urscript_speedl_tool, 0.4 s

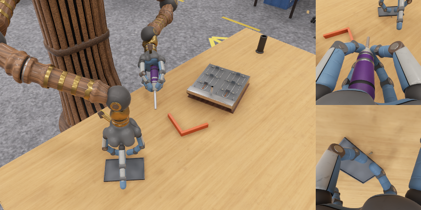R -124 842 638, 0 100 0, 100 0 7, 13, tips 0 -16 163, 146 0 158, 0 16 163, -146 0 157. L -16 767 955, 9 45 -89, -72 -59 -36, 18, tips 0 19 177, 23 0 178, 1 -18 177, -16 0 178. Base. Camera 1630, 0 68 74, 100 0 0

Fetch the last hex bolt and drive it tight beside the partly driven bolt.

speedl(in_tool([-0.001, 0.000, -0.004, 0.00, 0.00, 0.00]), a=5) # right
rq_move(238) # right
set_thumb([0.000, 0.000, 0.000]) # right
set_index([0.000, 0.000, 0.000]) # right
set_middle([0.000, 0.000, 0.000]) # right
set_ring([0.000, 0.000, 0.000]) # right
speedl(in_tool([0.000, 0.000, 0.000, 0.00, 0.00, 0.00]), a=5) # left
rq_move(252) # left
set_thumb([0.000, 0.000, 0.000]) # left
set_index([0.000, 0.000, 0.000]) # left
set_middle([0.000, 0.000, 0.000]) # left
set_ring([0.000, 0.001, 0.002]) # left
set_base([0.000, 0.000, 0.000])
